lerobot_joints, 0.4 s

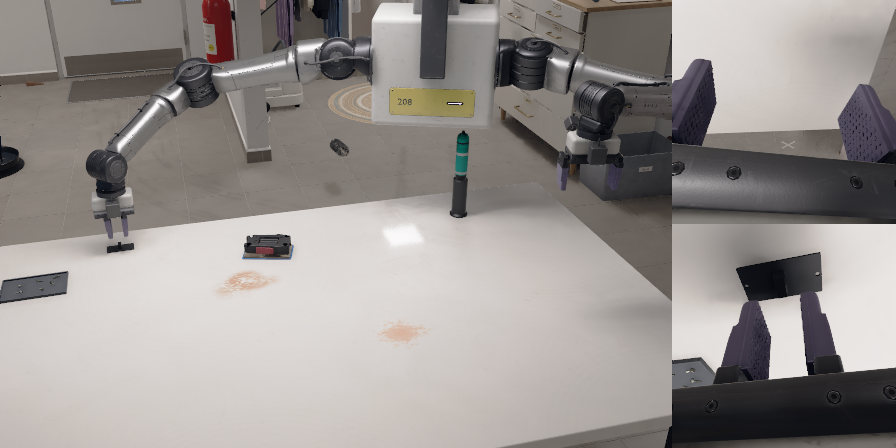R joints 15 82 -39 63 94 -66 -49, 340 -755 55, 0 0 -100, -41 91 0, 26. L joints 74 71 -66 126 91 -100 62, 401 340 276, 0 0 -100, -14 99 0, 94. Torso joints 322. Base. Camera 1919 74 948, -87 -15 -46, -16 99 -2
{"right_j1.pos": 15.5, "right_j2.pos": 82.3, "right_j3.pos": -39.0, "right_j4.pos": 62.6, "right_j5.pos": 94.4, "right_j6.pos": -65.9, "right_j7.pos": -49.1, "right_grip.pos": 28, "left_j1.pos": 74.0, "left_j2.pos": 71.3, "left_j3.pos": -66.0, "left_j4.pos": 126.0, "left_j5.pos": 90.9, "left_j6.pos": -99.9, "left_j7.pos": 61.9, "left_grip.pos": 100, "t1.pos": 321.6, "forward.pos": 0.0, "left.pos": 0.0, "turn_left.pos": 0.0}

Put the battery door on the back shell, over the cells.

{"right_j1.pos": 15.3, "right_j2.pos": 80.7, "right_j3.pos": -39.2, "right_j4.pos": 60.4, "right_j5.pos": 94.0, "right_j6.pos": -65.1, "right_j7.pos": -50.5, "right_grip.pos": 28, "left_j1.pos": 74.0, "left_j2.pos": 71.3, "left_j3.pos": -65.9, "left_j4.pos": 126.0, "left_j5.pos": 90.9, "left_j6.pos": -99.9, "left_j7.pos": 61.8, "left_grip.pos": 100, "t1.pos": 321.5, "forward.pos": -0.1, "left.pos": 0.0, "turn_left.pos": 0.0}
